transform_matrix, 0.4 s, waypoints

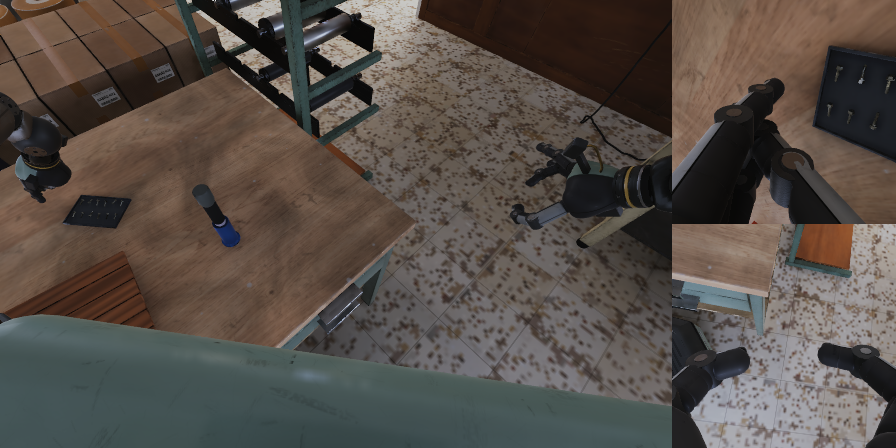R 502 -290 243, 41 51 -76, 88 -45 17, 47, tips 0 -34 129, 23 102 129, 0 32 131, -23 102 129. L 484 794 88, -3 57 -82, 4 -82 -57, 0, tips 0 -25 141, 23 -9 155, 0 -36 158, -23 -9 156. Base. Camera 121 10 696, 51 7 -86, 14 -99 0
right matrix: 0.257 0.876 0.408 0.502 0.733 -0.452 0.509 -0.290 0.630 0.168 -0.758 0.243; gripper: 0.047; thumb: 0.000 -0.034 0.129; index: 0.023 0.102 0.129; middle: 0.000 0.032 0.131; ring: -0.023 0.102 0.129
left matrix: 0.999 0.041 -0.033 0.484 0.053 -0.820 0.570 0.794 -0.003 -0.571 -0.821 0.088; gripper: 0.000; thumb: 0.000 -0.025 0.141; index: 0.023 -0.009 0.155; middle: 0.000 -0.036 0.158; ring: -0.023 -0.009 0.156
base: 0.000 0.000 0.000

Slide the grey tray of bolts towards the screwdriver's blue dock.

right matrix: 0.257 0.876 0.409 0.503 0.733 -0.452 0.509 -0.290 0.630 0.169 -0.758 0.242; gripper: 0.048; index: 0.023 0.103 0.129; middle: 0.000 0.031 0.131
left matrix: 0.999 0.040 -0.032 0.482 0.051 -0.819 0.571 0.798 -0.003 -0.572 -0.820 0.032; thumb: 0.000 -0.038 0.131; middle: 0.000 -0.016 0.157
